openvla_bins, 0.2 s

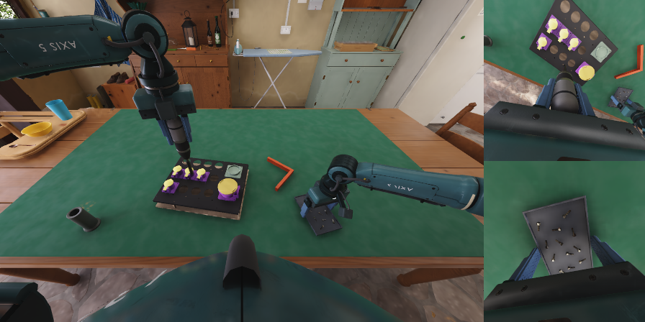R 264 172 565, 1 72 69, -97 18 -18, 96. L -158 -59 411, 0 71 70, 97 -18 18, 35. Base. Head 0 44. Camera 535, 0 -72 -70

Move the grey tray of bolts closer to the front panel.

128 128 128 128 128 128 199 128 128 128 128 128 128 59 128 128 128 128 128
